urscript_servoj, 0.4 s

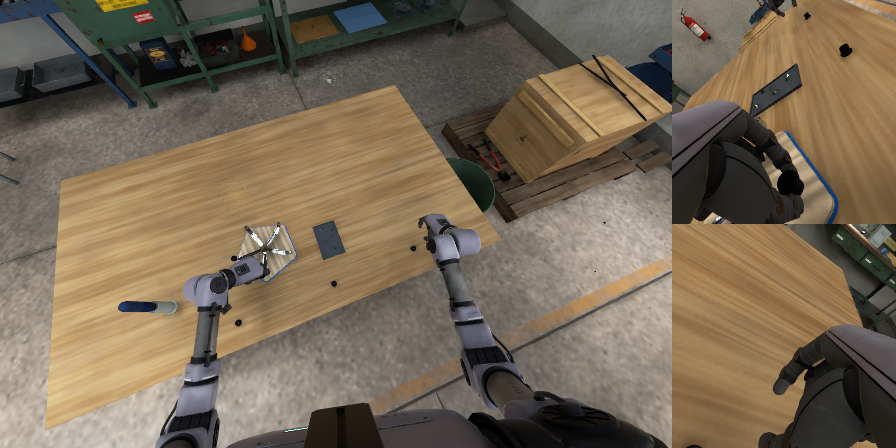R joints -4 18 91 19 -50 0, 462 -386 59, 0 0 -100, 100 0 0, 21, tips 15 21 124, 23 72 125, 5 44 74, -11 40 66, -27 38 59. L joints -11 17 104 52 -69 -67, 373 248 58, 10 -6 -99, -44 89 -9, 4, tips 15 -34 124, 22 -61 125, 5 -44 65, -12 -42 58, -28 -39 53. Torso joints 563. Base. Camera 216 -7 890, 36 -4 -93, -12 -99 0
servoj([-0.0623, 0.3218, 1.5858, 0.3238, -0.8777, 0.0049]) # right
rq_move(198) # right
set_thumb([0.015, 0.021, 0.124]) # right
set_index([0.023, 0.072, 0.125]) # right
set_middle([0.005, 0.044, 0.074]) # right
set_ring([-0.011, 0.040, 0.066]) # right
set_little([-0.027, 0.038, 0.059]) # right
servoj([-0.1942, 0.2886, 1.8171, 0.9151, -1.2084, -1.1655]) # left
rq_move(244) # left
set_thumb([0.015, -0.034, 0.124]) # left
set_index([0.022, -0.061, 0.125]) # left
set_middle([0.005, -0.044, 0.065]) # left
set_ring([-0.012, -0.042, 0.058]) # left
set_little([-0.028, -0.039, 0.053]) # left
set_torso([0.563])
set_base([0.000, 0.000, 0.0000])

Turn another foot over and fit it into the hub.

set_index([0.022, 0.072, 0.125]) # right
set_middle([0.005, 0.044, 0.073]) # right
set_ring([-0.011, 0.040, 0.065]) # right
set_little([-0.027, 0.038, 0.060]) # right
servoj([-0.1931, 0.2858, 1.8131, 0.9139, -1.2082, -1.1678]) # left
rq_move(237) # left
set_thumb([0.015, -0.031, 0.125]) # left
set_index([0.022, -0.064, 0.125]) # left
set_little([-0.027, -0.039, 0.053]) # left
set_base([0.000, 0.000, -0.0001])
